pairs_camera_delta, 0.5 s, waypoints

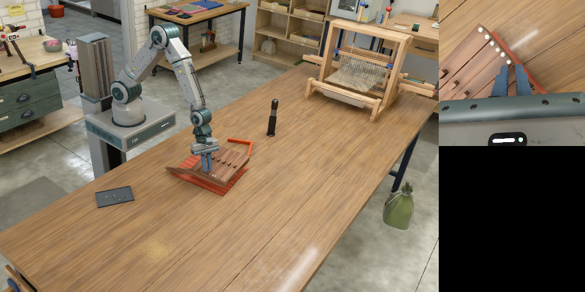R -51 94 1661, 11 94 32, -92 22 -33, 11. Base. Camera 1863, 4 -83 -55

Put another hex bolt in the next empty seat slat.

position x=-155 y=+36 z=-37 rotation rx=+28.1 ry=+13.1 rz=+17.2 | base forward=+0 left=+0 turn_left=+0.0
